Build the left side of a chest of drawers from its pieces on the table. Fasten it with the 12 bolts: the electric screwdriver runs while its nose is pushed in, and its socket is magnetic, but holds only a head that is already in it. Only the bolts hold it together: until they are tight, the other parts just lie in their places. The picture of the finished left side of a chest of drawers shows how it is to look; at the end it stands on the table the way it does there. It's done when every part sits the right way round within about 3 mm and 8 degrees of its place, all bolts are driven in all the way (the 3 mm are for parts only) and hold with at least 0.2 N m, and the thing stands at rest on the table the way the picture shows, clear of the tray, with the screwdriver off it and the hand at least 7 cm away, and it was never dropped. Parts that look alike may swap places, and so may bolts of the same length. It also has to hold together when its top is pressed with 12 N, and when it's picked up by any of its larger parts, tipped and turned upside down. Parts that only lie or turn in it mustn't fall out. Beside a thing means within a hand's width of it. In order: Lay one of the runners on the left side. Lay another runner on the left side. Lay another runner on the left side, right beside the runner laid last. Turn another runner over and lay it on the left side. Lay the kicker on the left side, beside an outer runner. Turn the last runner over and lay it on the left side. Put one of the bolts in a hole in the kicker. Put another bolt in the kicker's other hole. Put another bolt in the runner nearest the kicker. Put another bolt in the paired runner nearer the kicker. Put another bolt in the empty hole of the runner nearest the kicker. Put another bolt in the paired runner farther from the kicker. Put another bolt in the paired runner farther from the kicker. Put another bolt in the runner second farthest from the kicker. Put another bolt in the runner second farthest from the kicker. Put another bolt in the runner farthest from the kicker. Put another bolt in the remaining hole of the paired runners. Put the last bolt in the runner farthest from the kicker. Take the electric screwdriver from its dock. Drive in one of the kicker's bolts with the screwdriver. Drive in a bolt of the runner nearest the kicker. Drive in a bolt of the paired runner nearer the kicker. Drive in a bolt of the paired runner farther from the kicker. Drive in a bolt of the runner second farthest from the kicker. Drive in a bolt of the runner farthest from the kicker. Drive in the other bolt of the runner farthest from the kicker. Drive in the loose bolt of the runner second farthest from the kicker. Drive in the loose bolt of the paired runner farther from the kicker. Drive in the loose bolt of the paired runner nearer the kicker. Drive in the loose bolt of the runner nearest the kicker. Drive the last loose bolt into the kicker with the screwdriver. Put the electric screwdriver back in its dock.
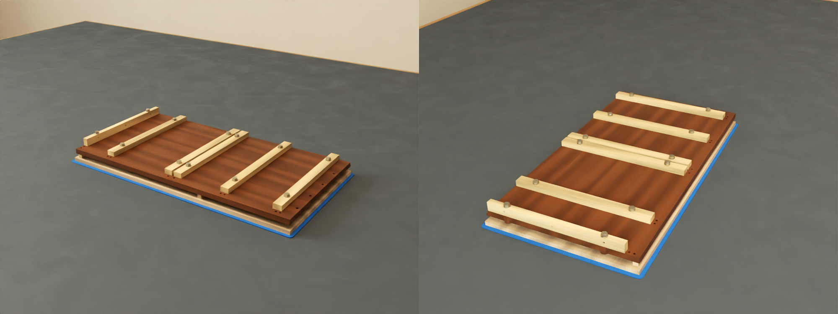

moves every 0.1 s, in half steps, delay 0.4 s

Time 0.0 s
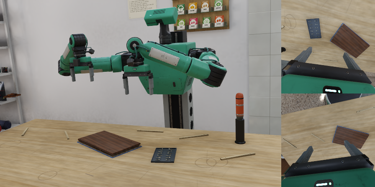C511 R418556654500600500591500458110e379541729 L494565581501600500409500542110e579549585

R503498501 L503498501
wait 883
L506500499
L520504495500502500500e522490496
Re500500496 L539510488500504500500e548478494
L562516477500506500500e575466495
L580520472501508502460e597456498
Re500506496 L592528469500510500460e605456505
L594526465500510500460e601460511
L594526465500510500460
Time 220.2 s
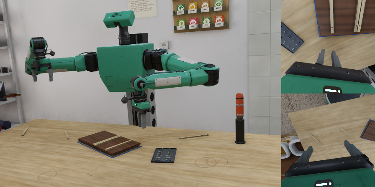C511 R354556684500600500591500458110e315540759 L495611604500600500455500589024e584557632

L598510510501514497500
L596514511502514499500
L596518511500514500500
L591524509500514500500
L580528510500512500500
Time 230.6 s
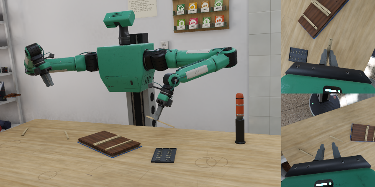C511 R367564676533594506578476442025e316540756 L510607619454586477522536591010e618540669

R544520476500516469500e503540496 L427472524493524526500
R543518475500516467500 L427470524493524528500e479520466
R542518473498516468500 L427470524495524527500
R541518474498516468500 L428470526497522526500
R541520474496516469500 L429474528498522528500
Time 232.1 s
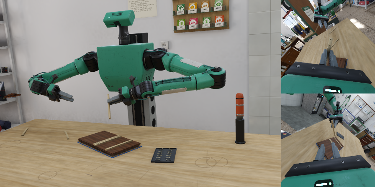C511 R402580653591531473501433426025e320567755 L450583638406526521533568566010e595563643

R541508475493510481500 L449482523505514515500
R531502485496506491500 L468490516503508510500
R517500494496502497500 L485494510
hold
R501498502500500500500
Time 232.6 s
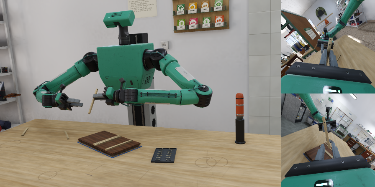C511 R414584644591505460475430434025e327585752 L433577645408504540531570564010e575584637

hold
hold
hold
hold
hold
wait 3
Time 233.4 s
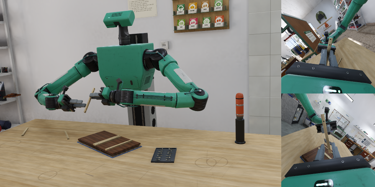C511 R418585642590500457470429436025e330589750 L428576647410500543530571564010e569588636

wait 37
R504498500
R512498497
R522500494500502500500
R527500491
R524498490
R519498493
R512498497
R506498499
hold
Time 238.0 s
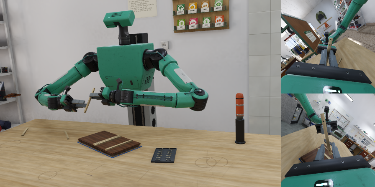C511 R421585640590500457470429436025e331590747 L428576647410500543530571564010e569588636

hold
R499500503500500500476
hold
R501498502
hold
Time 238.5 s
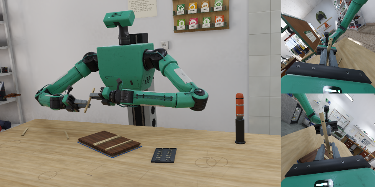C511 R425585639590500457470429436025e332590744 L428576647410500543530571564010e569588636

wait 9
L501500502500500500515
hold
hold
hold
hold
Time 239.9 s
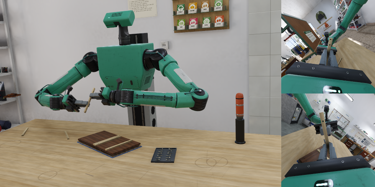C511 R425585639590500457469429436010e332590745 L428576647410500543530571564010e569588636

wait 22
L512498497
L526498490
L543496484498500496500e535478508
L552494479495500489500
R503502501503498507500 L551494477490500480500
R501510497508496516500 L548496479486500471500
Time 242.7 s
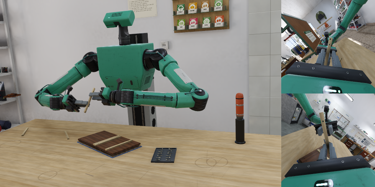C511 R425585639590500457469429436010e332590745 L428576647410500543530571564025e570588637

R502514495510494524500 L548494479484500468500
R504518494511492528500 L548494479484500468500
R503520492513492531500e483428455 L548494479483500466500e522430491
R503522492514492533500 L549492478483502466500
R502520495511492532500 L549490478483502466500
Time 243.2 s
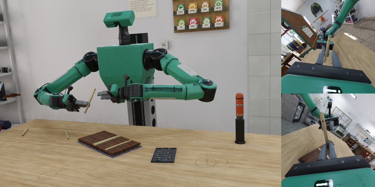C511 R425586638591507458474430434010e330587743 L442575641411516542540570559025e581575636

R500520496511492532500 L550492480485500465500
R499520494511492532500 L550492480484500468500
R501520493511492532500 L552492479484500468500
R499522494509492533500 L551492477483500466500e500462496
R499522494509492533500 L549490478483500466500
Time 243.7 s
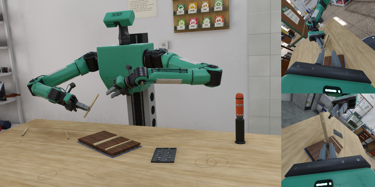C511 R426592636587537467500434425010e326569731 L455574634422549538562561549025e588557635

R497522495509492533500 L552490479483500466500
R497524495509492533500 L554492478485500465500
R499522494508492534500 L553488477483500466500
R499522494508492534500 L551488477484502468500
R497522493508492534500 L551488477486502467500
